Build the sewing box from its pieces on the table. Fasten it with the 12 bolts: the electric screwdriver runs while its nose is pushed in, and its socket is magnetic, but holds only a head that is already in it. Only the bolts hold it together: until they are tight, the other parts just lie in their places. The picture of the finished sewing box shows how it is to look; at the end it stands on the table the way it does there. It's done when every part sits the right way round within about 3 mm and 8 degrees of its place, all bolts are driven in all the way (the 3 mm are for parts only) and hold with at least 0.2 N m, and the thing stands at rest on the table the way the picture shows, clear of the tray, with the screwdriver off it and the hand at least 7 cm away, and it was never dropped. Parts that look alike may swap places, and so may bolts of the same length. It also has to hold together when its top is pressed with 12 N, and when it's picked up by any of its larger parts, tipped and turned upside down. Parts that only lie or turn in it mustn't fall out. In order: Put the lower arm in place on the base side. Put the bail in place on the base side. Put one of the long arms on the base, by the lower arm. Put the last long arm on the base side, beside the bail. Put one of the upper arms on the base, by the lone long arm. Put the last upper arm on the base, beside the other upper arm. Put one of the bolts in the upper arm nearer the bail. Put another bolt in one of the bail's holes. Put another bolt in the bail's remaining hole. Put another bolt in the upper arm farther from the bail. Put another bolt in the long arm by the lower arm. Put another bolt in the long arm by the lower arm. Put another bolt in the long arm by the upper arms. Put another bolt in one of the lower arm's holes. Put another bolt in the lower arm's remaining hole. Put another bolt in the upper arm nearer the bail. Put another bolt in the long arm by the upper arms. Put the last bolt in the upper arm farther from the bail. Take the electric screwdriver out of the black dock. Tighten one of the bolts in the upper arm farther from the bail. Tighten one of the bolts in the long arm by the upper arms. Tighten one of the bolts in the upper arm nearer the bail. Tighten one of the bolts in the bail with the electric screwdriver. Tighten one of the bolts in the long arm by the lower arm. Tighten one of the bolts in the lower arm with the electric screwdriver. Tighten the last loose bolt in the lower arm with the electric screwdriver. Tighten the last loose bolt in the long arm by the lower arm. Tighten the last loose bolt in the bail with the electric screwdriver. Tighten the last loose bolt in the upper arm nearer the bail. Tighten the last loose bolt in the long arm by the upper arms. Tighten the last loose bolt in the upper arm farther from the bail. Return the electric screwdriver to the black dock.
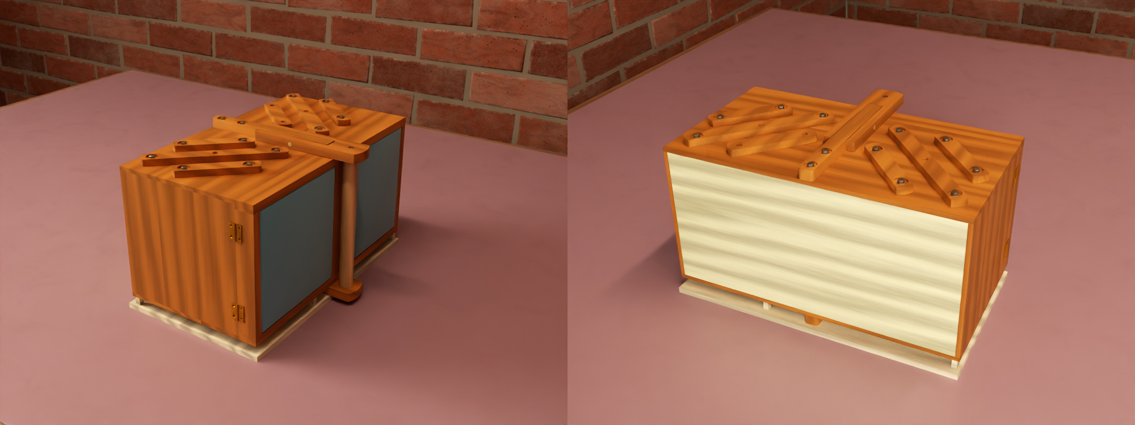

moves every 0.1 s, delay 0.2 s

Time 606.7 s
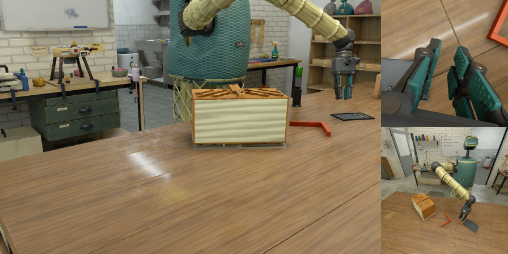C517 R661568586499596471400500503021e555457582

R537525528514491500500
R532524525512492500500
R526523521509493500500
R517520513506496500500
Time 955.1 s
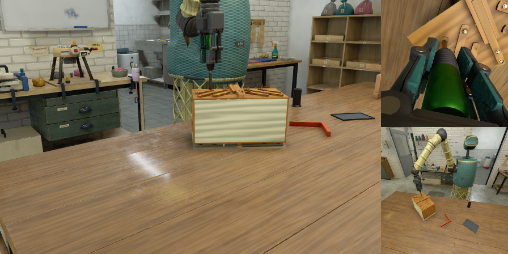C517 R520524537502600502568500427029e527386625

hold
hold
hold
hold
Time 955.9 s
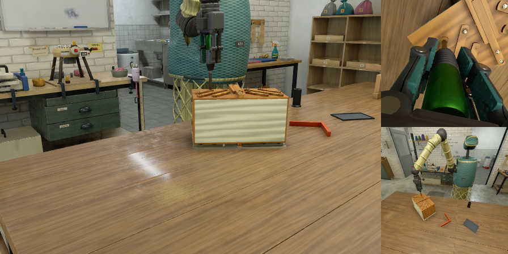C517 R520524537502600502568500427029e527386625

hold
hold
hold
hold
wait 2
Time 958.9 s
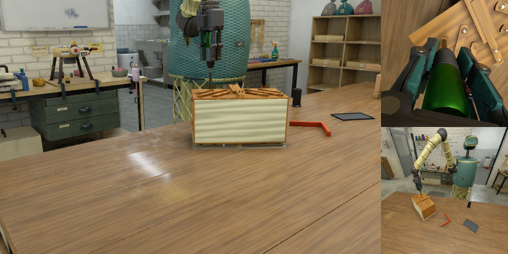C517 R520521537502600503568500427029e527385626

R525496498
R521500497
R514500498
R507500500
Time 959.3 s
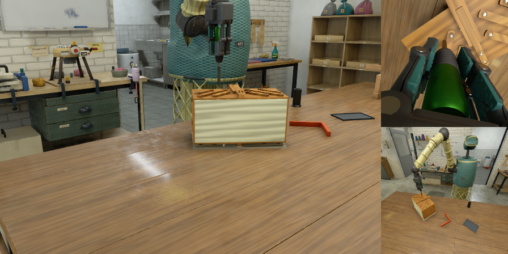C517 R528518537502600503568501427029e532384629

R503500501
hold
hold
hold
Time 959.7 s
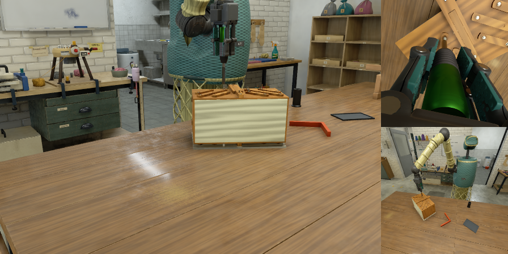C517 R531518536502600503568501427029e534385629

hold
hold
R500499500
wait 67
R501499500
R502503497
R504507495
R503510496
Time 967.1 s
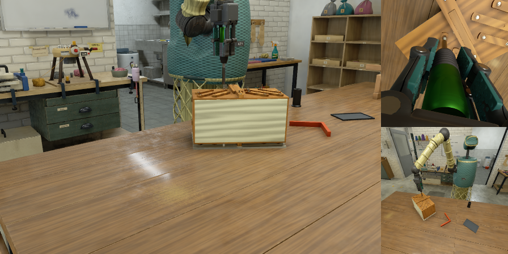C517 R531518536502600503568501427029e534385629

R501508499
R500504502
R500500503
R500499504
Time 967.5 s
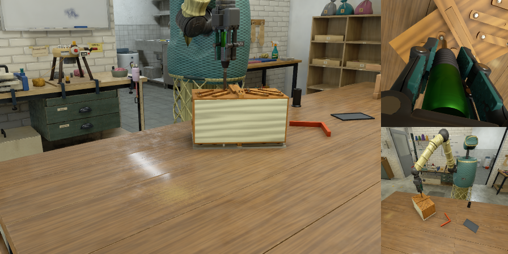C517 R532522534502600503568501427029e535387626

R501499504
hold
hold
R500497501
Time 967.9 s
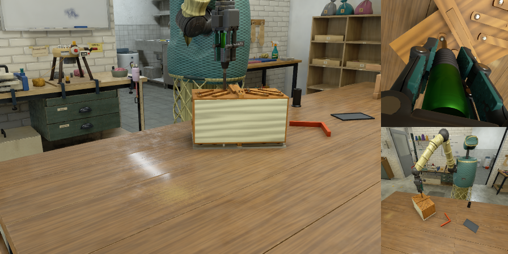C517 R532523535502600502568500427029e535387626

R500495501
R501493501
R501492502
R499493503
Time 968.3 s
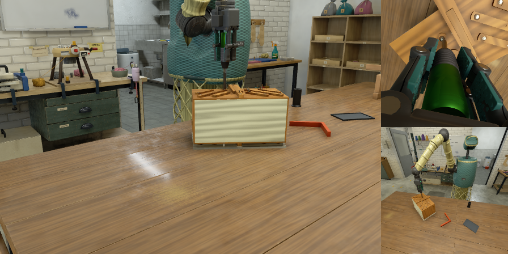C517 R532522535502600502568500427029e534387627

R497494504
hold
hold
hold
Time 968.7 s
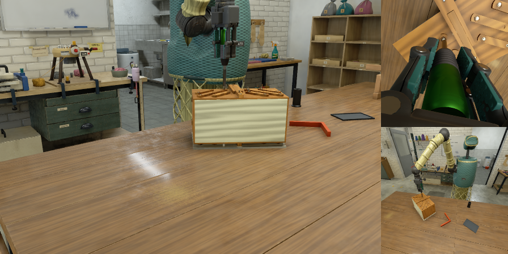C517 R532520536502600503568501427029e534386628

hold
hold
hold
hold
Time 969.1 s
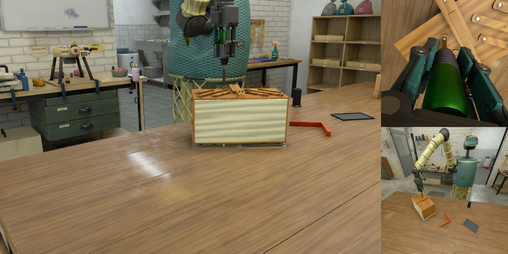C517 R531520537502600503568501427029e534386628

hold
hold
hold
hold
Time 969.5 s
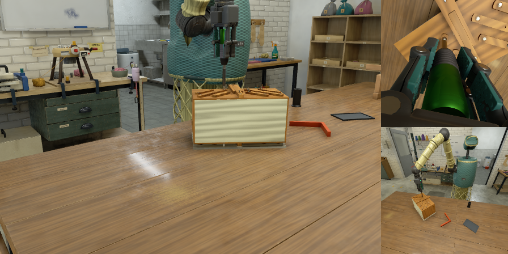C517 R531520537502600503568501427029e534386628

hold
hold
hold
hold
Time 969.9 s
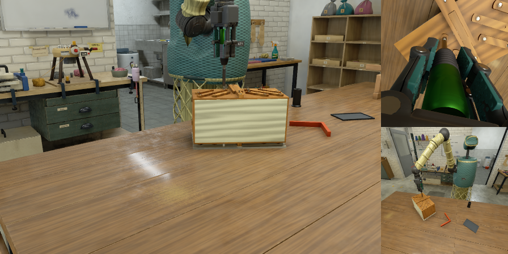C517 R531520537502600503568501427029e534386628

hold
hold
hold
hold
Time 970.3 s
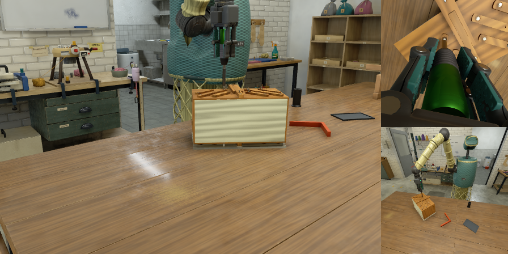C517 R531520537502600503568501427029e534386628

hold
hold
hold
hold
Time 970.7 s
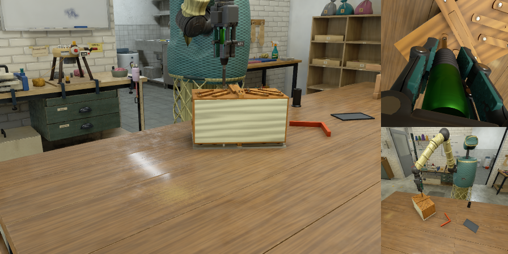C517 R531520537502600503568501427029e534386628

hold
hold
hold
hold
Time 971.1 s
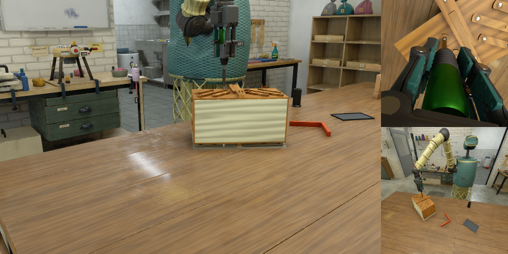C517 R531520537502600503568501427029e534386628

hold
hold
hold
hold
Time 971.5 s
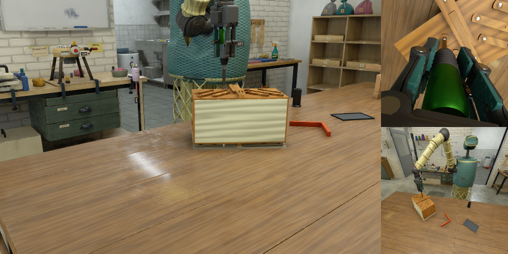C517 R531520537502600503568501427029e534386628

hold
hold
hold
hold
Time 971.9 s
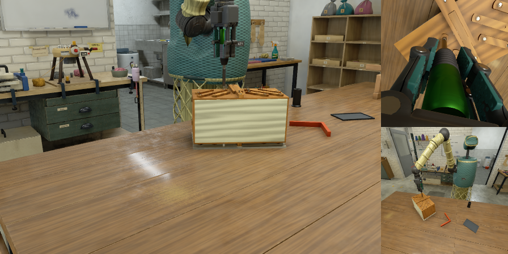C517 R531520537502600503568501427029e534386628

hold
hold
hold
hold
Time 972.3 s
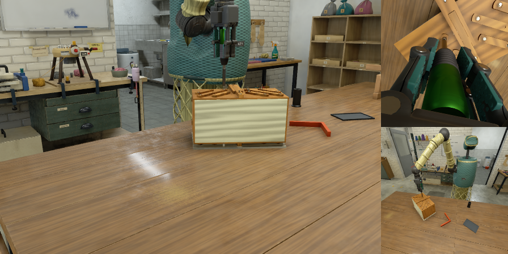C517 R531520537502600503568501427029e534386628

hold
hold
hold
hold
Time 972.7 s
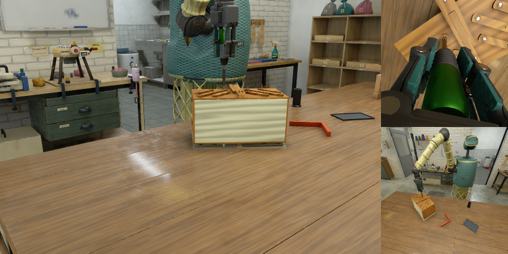C517 R531520537502600503568501427029e534386628

hold
hold
hold
hold
